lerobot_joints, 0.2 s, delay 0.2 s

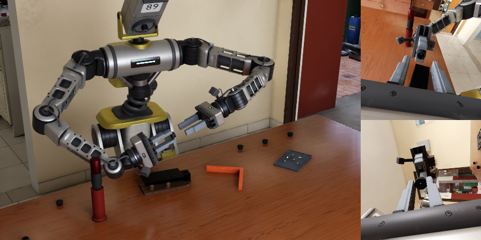R joints 63 43 -93 82 22 64 -41, 460 -54 200, 0 94 35, 0 35 -94, 22. L joints 80 45 -89 98 -35 39 -71, 460 3 219, 0 -94 -35, -100 0 0, 42. Torso joints 362. Base. Camera 1903 -668 916, -84 38 -39, 41 91 0
{"right_j1.pos": 62.7, "right_j2.pos": 43.4, "right_j3.pos": -92.7, "right_j4.pos": 81.9, "right_j5.pos": 22.2, "right_j6.pos": 63.5, "right_j7.pos": -41.2, "right_grip.pos": 20, "left_j1.pos": 80.3, "left_j2.pos": 44.7, "left_j3.pos": -88.8, "left_j4.pos": 98.0, "left_j5.pos": -34.5, "left_j6.pos": 38.7, "left_j7.pos": -71.1, "left_grip.pos": 38, "t1.pos": 362.3, "forward.pos": 0.0, "left.pos": 0.0, "turn_left.pos": 0.0}

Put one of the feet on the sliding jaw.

{"right_j1.pos": 62.8, "right_j2.pos": 42.9, "right_j3.pos": -92.4, "right_j4.pos": 82.5, "right_j5.pos": 22.2, "right_j6.pos": 62.2, "right_j7.pos": -41.3, "right_grip.pos": 17, "left_j1.pos": 80.3, "left_j2.pos": 44.7, "left_j3.pos": -88.8, "left_j4.pos": 98.0, "left_j5.pos": -34.5, "left_j6.pos": 38.7, "left_j7.pos": -71.1, "left_grip.pos": 38, "t1.pos": 362.2, "forward.pos": 0.0, "left.pos": 0.0, "turn_left.pos": 0.0}
